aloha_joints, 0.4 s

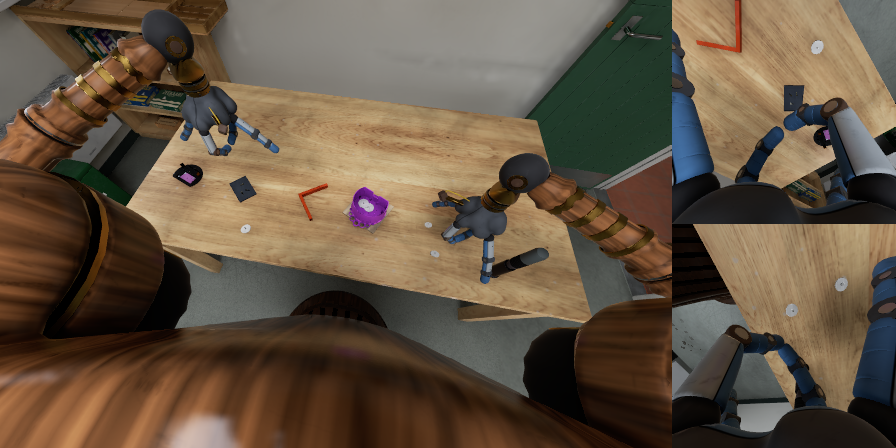R joints 79 71 -103 135 76 -98 122, 419 -313 159, -15 2 -99, 43 -90 -9, 0, tips 0 -14 173, 137 0 165, 0 2 169, -137 0 165. L joints 78 77 -80 122 84 -105 42, 536 424 298, -1 0 -100, -100 0 1, 7, tips 0 13 163, 146 0 157, 0 -14 162, -144 0 160. Torso joints 356. Base. Camera 95 12 819, 42 8 -90, 18 -98 0
[1.365, 1.345, -1.404, 2.133, 1.466, -1.832, 0.740, 0.04, 0.000, 0.013, 0.163, 0.146, 0.000, 0.157, 0.000, -0.014, 0.162, -0.144, 0.000, 0.160, 1.376, 1.246, -1.791, 2.355, 1.322, -1.710, 2.133, 0.00, 0.000, -0.014, 0.173, 0.137, 0.000, 0.165, 0.000, 0.002, 0.169, -0.137, 0.000, 0.165, 0.356, 0.000, 0.000, 0.000]

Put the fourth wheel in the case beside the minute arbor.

[1.365, 1.345, -1.404, 2.133, 1.466, -1.832, 0.740, 0.04, 0.000, 0.013, 0.162, 0.146, 0.000, 0.157, 0.000, -0.013, 0.162, -0.146, 0.000, 0.157, 1.376, 1.246, -1.791, 2.355, 1.322, -1.710, 2.132, 0.05, 0.000, -0.019, 0.178, 0.143, 0.000, 0.159, 0.000, 0.020, 0.179, -0.146, 0.000, 0.158, 0.356, 0.000, 0.000, 0.000]
